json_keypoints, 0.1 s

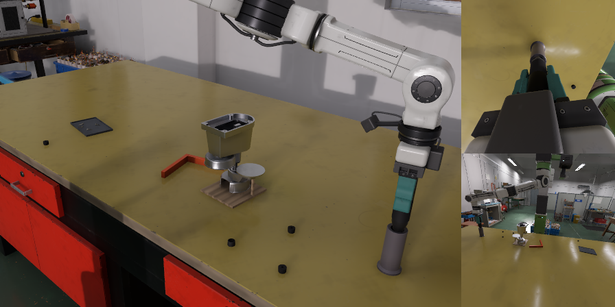R 622 -566 922, 0 0 -100, -97 -23 0, 33. Base. Camera -126 -796 1346, 67 60 -43, 67 -74 2
{"arm": {"points": [621.9, -566.0, 1041.9, 647.3, -560.3, 921.8, 596.1, -572.4, 921.9]}, "base": [0.0, 0.0, 0.000]}

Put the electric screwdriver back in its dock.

{"arm": {"points": [622.0, -566.1, 1035.5, 631.8, -564.1, 915.4, 612.0, -568.8, 915.5]}, "base": [0.0, 0.1, 0.000]}
